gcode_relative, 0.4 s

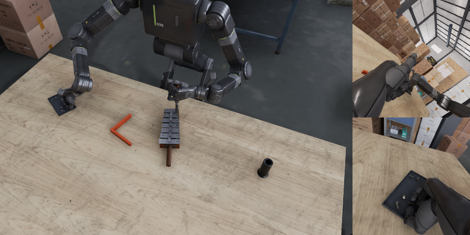R 515 -380 0, 32 -12 -94, -33 -94 0, 6, tips 18 32 106, 18 62 108, 7 44 74, -10 41 66, -22 39 59. L 345 117 234, -25 -96 9, -96 24 -11, 0, tips 66 -94 79, 21 -35 69, 5 -31 63, -11 -30 63, -30 -50 74. Base. Camera 1167 517 1083, -58 -25 -77, -40 91 1

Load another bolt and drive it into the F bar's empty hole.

T1 G91 G1 X0.4 Y0.0 Z-0.5 A0.0 B0.0 C0.0 S0.0
T1 M100 (thumb) 0.0 5.2 0.0
T1 M100 (index) 1.3 -5.0 0.1
